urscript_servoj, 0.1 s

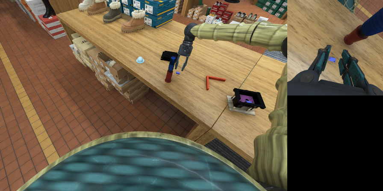R joints 104 36 59 79 -56 -83 -127, 810 -220 81, -34 12 -93, 34 94 0, 35. Torso joints 573. Base. Camera 123 3 652, 59 3 -81, 6 -100 0
servoj([1.8089, 0.6199, 1.0371, 1.3742, -0.9817, -1.4409, -2.2170])
rq_move(176)
set_torso([0.573])
set_base([0.000, 0.000, 0.0000])

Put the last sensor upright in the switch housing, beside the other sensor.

servoj([1.7435, 0.5824, 1.0510, 1.2596, -0.8978, -1.5372, -2.2919])
set_torso([0.575])
set_base([0.000, 0.000, -0.0004])
